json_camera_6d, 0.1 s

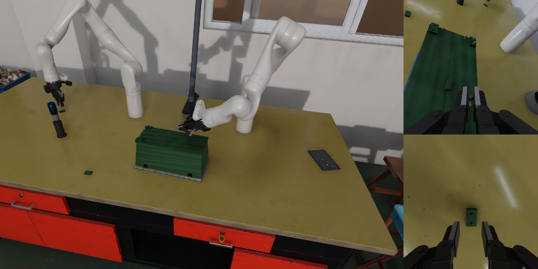R -849 -192 1497, -5 82 58, 76 40 -51, 30. L -81 -36 1093, -73 18 66, 23 -84 49, 6. Camera 809, 5 -82 -58
{"right": {"position": [-0.849, -0.192, 1.497], "rotation": [0.644, -0.418, 0.641, 0.763, 0.401, -0.506], "gripper": 0.030}, "left": {"position": [-0.081, -0.036, 1.093], "rotation": [-0.645, -0.511, -0.568, 0.233, -0.840, 0.491], "gripper": 0.006}}

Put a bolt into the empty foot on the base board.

{"right": {"position": [-0.849, -0.192, 1.497], "rotation": [0.644, -0.417, 0.641, 0.763, 0.400, -0.507], "gripper": 0.030}, "left": {"position": [-0.137, -0.032, 1.083], "rotation": [-0.535, -0.675, -0.508, 0.380, -0.729, 0.569], "gripper": 0.000}}
